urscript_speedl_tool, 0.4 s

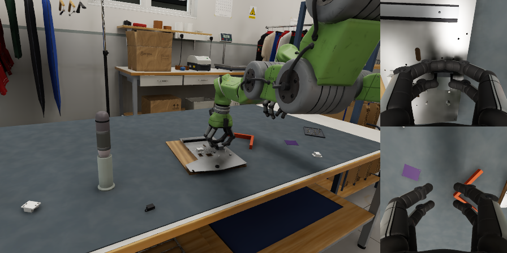R 395 260 1021, -1 100 0, -92 -1 -39, 36, tips 18 -26 147, 18 26 146, -18 26 147, -18 -26 147. L 135 381 916, -2 100 5, 93 0 37, 0, tips 18 8 130, 18 -4 130, -18 -16 130, -18 16 130. Base. Camera 404, 2 31 95, 100 -6 0

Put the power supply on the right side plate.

speedl(in_tool([0.000, 0.000, 0.000, 0.00, 0.00, 0.00]), a=5) # right
rq_move(181) # right
set_thumb([0.000, 0.000, 0.000]) # right
set_index([0.000, 0.000, 0.000]) # right
set_middle([0.000, 0.000, 0.000]) # right
set_ring([0.000, 0.000, 0.000]) # right
speedl(in_tool([0.000, 0.002, 0.005, 0.00, 0.00, 0.00]), a=5) # left
rq_move(255) # left
set_thumb([0.000, 0.000, 0.000]) # left
set_index([0.000, 0.000, 0.000]) # left
set_middle([0.000, 0.000, 0.000]) # left
set_ring([0.000, 0.000, 0.000]) # left
set_base([0.000, 0.000, 0.000])
